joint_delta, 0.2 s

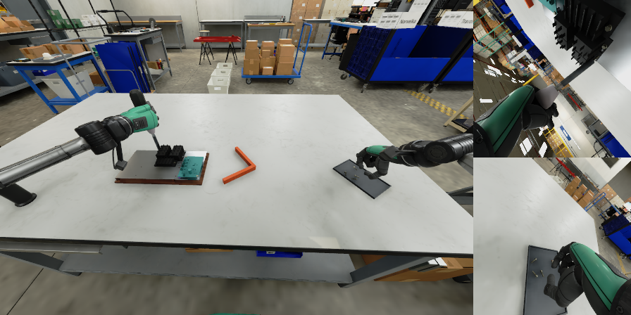R joints 29 69 -13 100 62 -59 14, 567 -415 28, 1 0 -100, 100 5 1, 5, tips 17 32 107, 18 61 108, 6 43 74, -10 40 66, -22 39 59. L joints 70 69 -62 103 10 -27 -22, 705 347 160, 85 51 -13, -49 86 16, 0, tips 16 -62 116, 22 -47 118, 4 -32 116, -10 -37 73, -23 -36 70. Torso joints 152. Base. Head 2 29. Camera 200 3 434, 73 2 -69, 3 -100 -1

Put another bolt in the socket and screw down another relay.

R499500500500500501500501t500500500i500500500m500500500r500500500l500500500 L505498497498510499495501t508490494i497511494m500499501r500497493l502497489 B500500500
